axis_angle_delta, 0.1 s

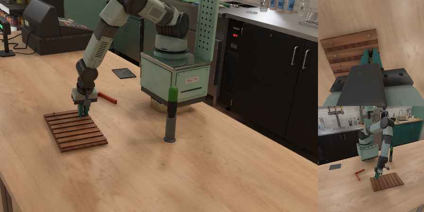R 416 -64 32, -5 -31 -95, -99 15 0, 13. Camera 1018 1282 736, -54 -73 -41, -82 57 6

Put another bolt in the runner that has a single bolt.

position: 0.0 0.0 0.0; rotation: 0.46 -0.82 0.34 0.1; gripper: 2.1
